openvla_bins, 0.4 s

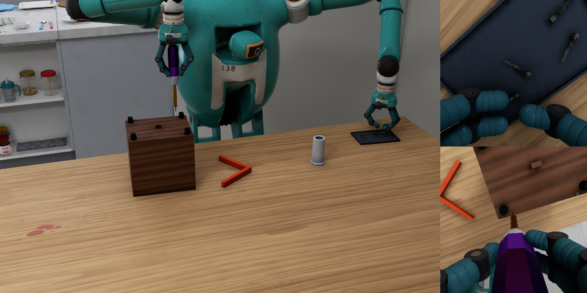R -136 -227 1702, -1 89 46, -100 -3 3, 21, tips 0 -19 145, 12 18 146, -12 20 146. L 580 -65 2056, 1 89 45, -85 -23 48, 8, tips 0 13 130, 12 -12 130, -12 -12 131. Base. Camera 1650, -1 -89 -45

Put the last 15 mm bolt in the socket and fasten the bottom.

128 128 128 128 128 128 12 128 128 128 128 128 128 128 128 128 128 131 130 128 128 127 17 128 128 128 128 128 128 128 128 128 128 128 128
